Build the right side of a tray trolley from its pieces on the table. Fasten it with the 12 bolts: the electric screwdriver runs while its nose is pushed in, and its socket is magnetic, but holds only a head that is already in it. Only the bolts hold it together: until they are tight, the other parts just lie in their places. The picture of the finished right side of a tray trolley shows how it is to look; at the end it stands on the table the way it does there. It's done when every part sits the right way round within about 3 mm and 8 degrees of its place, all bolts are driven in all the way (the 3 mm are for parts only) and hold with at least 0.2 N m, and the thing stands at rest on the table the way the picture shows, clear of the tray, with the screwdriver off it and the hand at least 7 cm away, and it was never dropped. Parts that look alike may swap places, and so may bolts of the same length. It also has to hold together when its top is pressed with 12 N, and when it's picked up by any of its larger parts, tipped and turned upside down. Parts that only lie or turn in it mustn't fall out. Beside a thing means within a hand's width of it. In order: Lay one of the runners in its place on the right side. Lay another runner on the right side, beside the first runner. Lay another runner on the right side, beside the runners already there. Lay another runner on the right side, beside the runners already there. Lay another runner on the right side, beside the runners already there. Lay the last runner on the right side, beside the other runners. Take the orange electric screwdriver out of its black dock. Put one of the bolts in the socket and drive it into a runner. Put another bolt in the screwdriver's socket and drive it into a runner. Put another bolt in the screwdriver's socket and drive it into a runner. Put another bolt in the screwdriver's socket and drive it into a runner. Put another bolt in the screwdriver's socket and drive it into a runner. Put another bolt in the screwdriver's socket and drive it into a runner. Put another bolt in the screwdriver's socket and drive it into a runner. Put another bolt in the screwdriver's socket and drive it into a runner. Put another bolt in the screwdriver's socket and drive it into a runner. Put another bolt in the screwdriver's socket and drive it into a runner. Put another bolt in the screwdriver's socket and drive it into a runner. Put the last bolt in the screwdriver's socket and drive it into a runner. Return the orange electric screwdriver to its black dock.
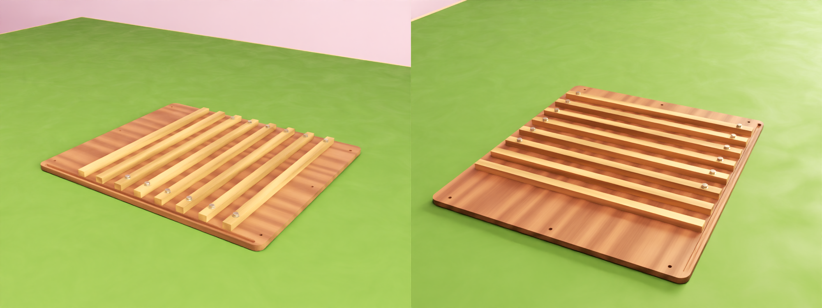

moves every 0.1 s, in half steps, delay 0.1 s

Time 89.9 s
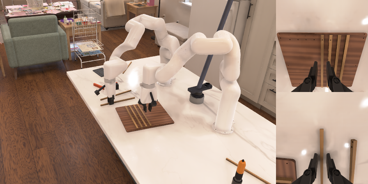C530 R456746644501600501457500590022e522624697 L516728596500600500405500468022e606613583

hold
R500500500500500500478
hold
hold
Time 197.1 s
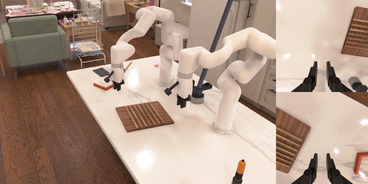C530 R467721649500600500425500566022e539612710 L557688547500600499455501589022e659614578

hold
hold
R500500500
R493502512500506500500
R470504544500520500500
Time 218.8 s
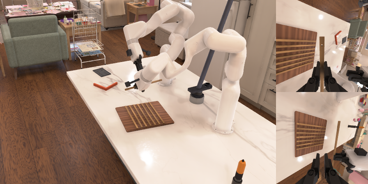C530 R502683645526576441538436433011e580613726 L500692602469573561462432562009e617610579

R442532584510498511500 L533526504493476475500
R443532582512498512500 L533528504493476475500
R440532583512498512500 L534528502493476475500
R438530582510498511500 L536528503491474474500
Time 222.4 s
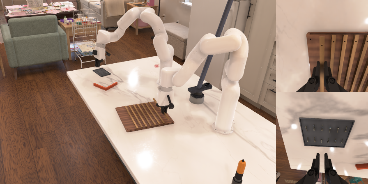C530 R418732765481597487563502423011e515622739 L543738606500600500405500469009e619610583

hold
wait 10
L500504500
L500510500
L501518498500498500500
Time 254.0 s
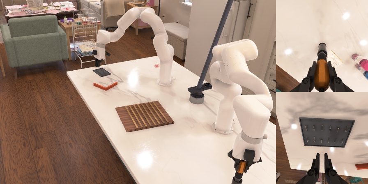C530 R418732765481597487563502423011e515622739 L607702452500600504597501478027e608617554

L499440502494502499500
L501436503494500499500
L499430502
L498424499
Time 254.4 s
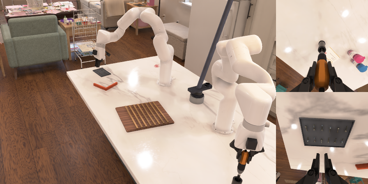C530 R418732765481597487563502423011e515622739 L607690453500600500597500477027e612614558

L498422499
L496420498
L496420500500502500500
L484426506500506500500
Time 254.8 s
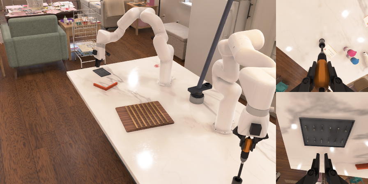C530 R418732765481597487563502423011e515622739 L606671453500600500597500477027e615613559

L465440515500514500500
L439454524502522501500
L419468530502528501500
L408474536500534500500
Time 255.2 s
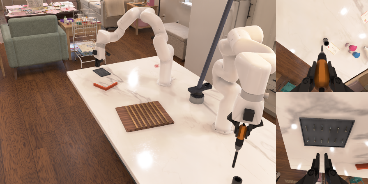C530 R418732765481597487563502423011e515622739 L595661457500600500593500463027e615613561

L408478541500536500500
L411480544500534500500
L413482550500534500500
L415482555500536500500
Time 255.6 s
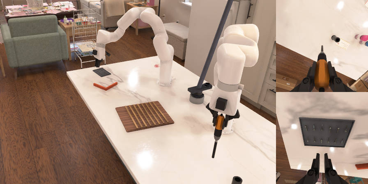C530 R418732765481597487563502423011e515622739 L575657467500600500580500440027e615612564

L418486558500538500500
L424490559500536500500
L426494560502534501500
L433494554502530501500
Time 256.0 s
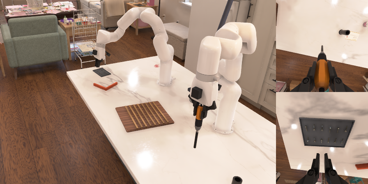C530 R418732765481597487563502423011e515622739 L558655480500600500560500420027e615611567

L454494537500520500500
L471496522500514500500
hold
L497500503
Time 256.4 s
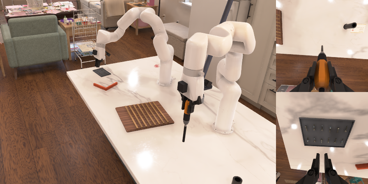C530 R418732765481597487563502423011e515622739 L551654485500600500551500414027e615611568

L500500500
hold
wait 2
L497500503500504500500
L488500512500512500500
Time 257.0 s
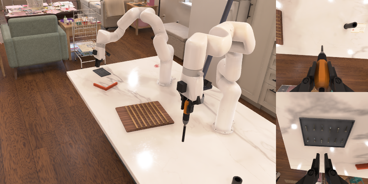C530 R418732765481597487563502423011e515622739 L551654485500600500551500414027e614611568

L475502526500524500500
L462502538500536500500
L452504551500548500500
L443504567500560500500
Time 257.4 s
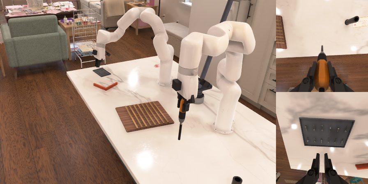C530 R418732765481597487563502423011e515622739 L546655490500600500536500407027e615611569

L439504580498570499500
L434504596500582500500
L433504608500588500500
L438504619500594500500
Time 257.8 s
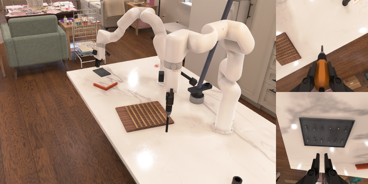C530 R418732765481597487563502423011e515622739 L531657510500600500477500403027e616610572

L439500635500600500500
L448500639500602500500
L458498647502608501500
L468498650502608501500
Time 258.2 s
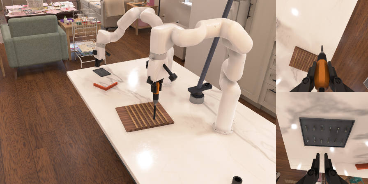C530 R418732765481597487563502423011e515622739 L520657535500600500422500437027e618610575

L479500650500606500500
L489496652500606500500
L501498642500600500500
L510496633502596501500
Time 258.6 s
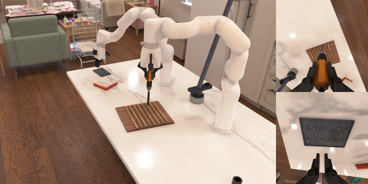C530 R418732765481597487563502423011e515622739 L515657568500600499401501513027e620609578

L516496629502592501500
L522498616500584500500
L525496603500576500500
L526496590500568500500
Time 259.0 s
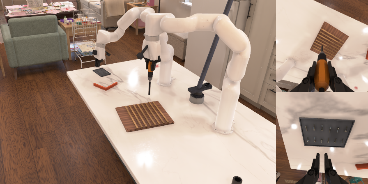C530 R418732765481597487563502423011e515622739 L518657595500600500431500573027e623609580

L526500575500556500500
L522500560500546500500
L517496542500532500500
L511498529501522498500
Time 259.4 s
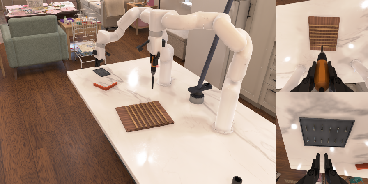C530 R418732765481597487563502423011e515622739 L524657611500600499469501595027e625609581

L505498513500510500500
hold
hold
hold
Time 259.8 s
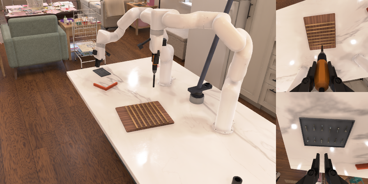C530 R418732765481597487563502423011e515622739 L525657615500600499479501598027e625609581

hold
hold
L500498500500502500500
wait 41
R500504500500500500503
R500512500500500500503
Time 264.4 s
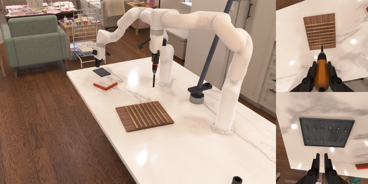C530 R418732765481597487563502423011e515622739 L525657615500600499480501598027e625609581

R498526499500502500503
R497540501500502500503
R500546500500502500495
R500542500
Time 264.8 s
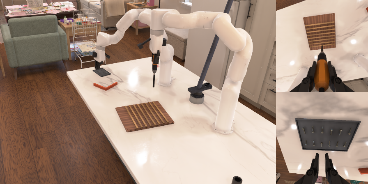C530 R418738765481597488563502422014e513624740 L525657615500600499480501598027e625609581

R500532500500502500500
R500524500
R499516502
R497510501
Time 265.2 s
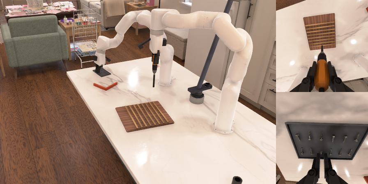C530 R418745765481597488562502421009e509627741 L525657615500600499480501598027e625609581

hold
R503504499
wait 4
R503504499500500500491
hold
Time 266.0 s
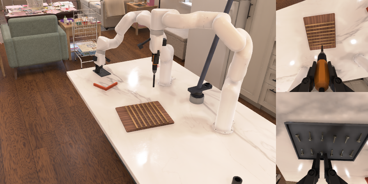C530 R417745765481597488562502421009e509627741 L525657615500600499480501598027e625609581

hold
hold
hold
hold
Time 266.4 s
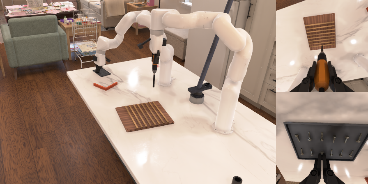C530 R418745765481597488562502421002e509627741 L525657615500600499480501598027e625609581

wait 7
R502502501
R500496500
R500490500
R498476499
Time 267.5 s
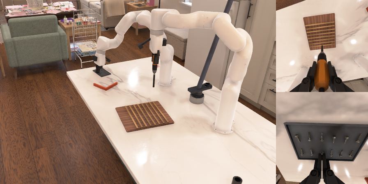C530 R418745765481597488562502421002e509627741 L525657615500600499480501598027e625609581

R496466498
R497454501
R500450500
R502446501500498500500
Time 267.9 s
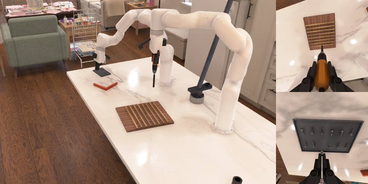C530 R417737765481597488562503421002e511624739 L525657615500600499480501598027e625609581

R504454495500494500500
R508464492500490500500
R510474487498484499500
R515486480497478501500
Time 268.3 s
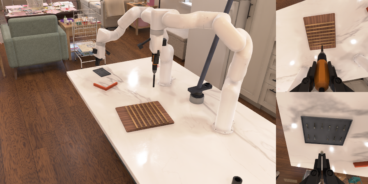C530 R419727763481597486567503426002e517620738 L525657615500600499480501598027e625609581

R517492477497474501500
R520496474497474503500
R517494475497474503500
R520500474497472503500
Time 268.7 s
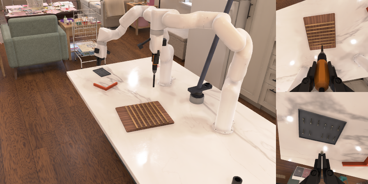C530 R423726758483597481580503441002e521618737 L525657615500600499480501598027e625609581

R519498476497472503500
R519498476498472506500
R518498473498472506500
R518498473498472506500
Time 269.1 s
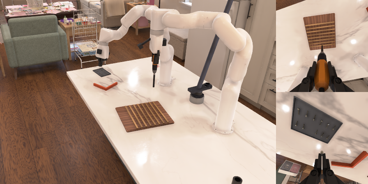C530 R427726752484596476591505459002e524617737 L525657615500600499480501598027e625609581

R517498475496472505500
R519500476496472505500
R519498476496472505500
R520498474496472505500
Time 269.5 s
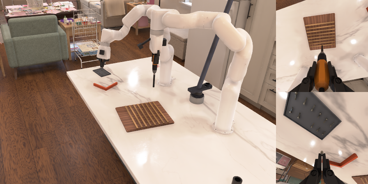C530 R430725748486595471597507476002e526616737 L525657615500600499480501598027e625609581

R519498476497474507500
R517498475497474507500
R520500474497474507500
R520498474495472507500
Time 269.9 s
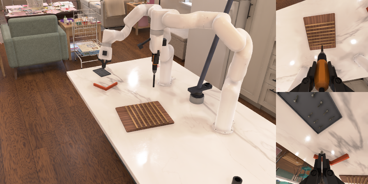C530 R434725742488593466599512496002e528614736 L525657615500600499480501598027e625609581

R520496474494472508500
R520498474496474509500
R518498473496474509500
R519498471496474509500
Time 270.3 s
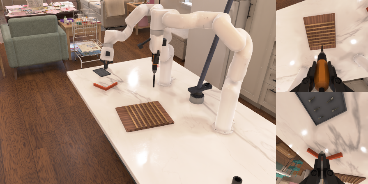C530 R439725736489591460597519515002e531613735 L525657615500600499480501598027e625609581

R518500473494474508500
R518498473495474511500
R519498476495474511500
R522498475495474511500
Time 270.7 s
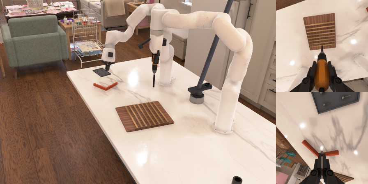C530 R442724731490589455591527533002e533612734 L525657615500600499480501598027e625609581

R522500475495474511500
R520498474495474511500
R520498474495474511500
R519498476495476511500
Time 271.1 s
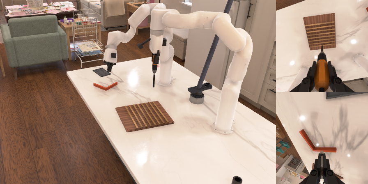C530 R447724725492587451580535549002e536611732 L525657615500600499480501598027e625609581

R517496475494476513500
R518498473493474512500
R518498473494474513500
R520498474494476513500
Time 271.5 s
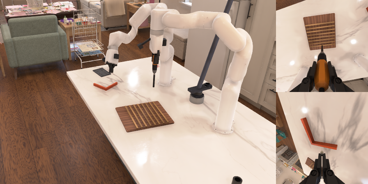C530 R452724719494584445564545562002e539611731 L525657615500600499480501598027e625609581

R520498474494476515500
R520498474494476515500
R518498473494476515500
R517496475494476515500
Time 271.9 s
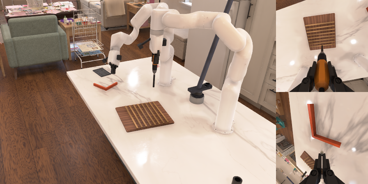C530 R455723714495581441549553569002e541610730 L525657615500600499480501598027e625609581

R521498476492476514500
R519496476494478515500
R520500474494478515500
R518498473493478517500
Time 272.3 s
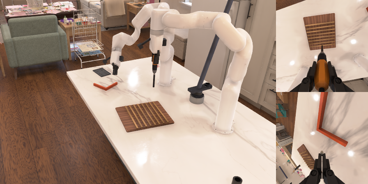C530 R460722708497577436527562574002e543610728 L525657615500600499480501598027e625609581

R519500476493478517500
R520500474493478517500
R520498474493478517500
R520496474493478517500
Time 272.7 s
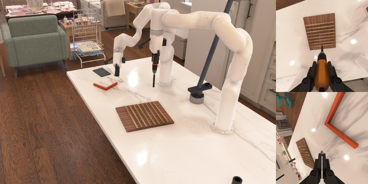C530 R463722703498574433510567573002e545609727 L525657615500600499480501598027e625609581

R520498474493480517500
R520498474492480518500
R520498474492480518500
R519498476492480518500
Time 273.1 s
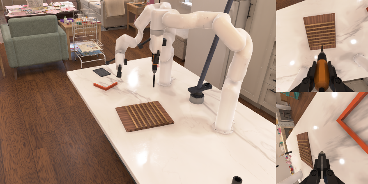C530 R468722697500570429489571570002e547609726 L525657615500600499480501598027e625609581

R520498474492478518500
R520498474492480518500
R517496475494482519500
R519498476494482519500
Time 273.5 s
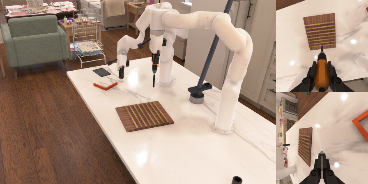C530 R472721691501566425467571562002e549609725 L525657615500600499480501598027e625609581

R520498474491480520500
R519498476491480520500
R519498476491482520500
R519496476491482520500
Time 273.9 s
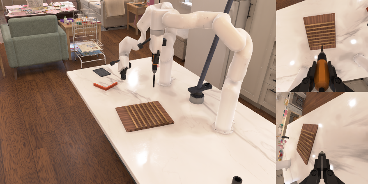C530 R476721686503562422450569553002e550609724 L525657615500600499480501598027e625609581

R520496474491482520500
R519498476491482520500
R518500477491484520500
R517498477491484520500e505500489
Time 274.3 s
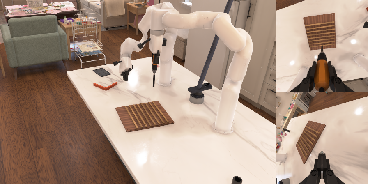C530 R481720680504557418432562539002e552609724 L525657615500600499480501598027e625609581

R520498474492484523500
R519498476492484523500
R520500474490484522500
R519498476490486522500
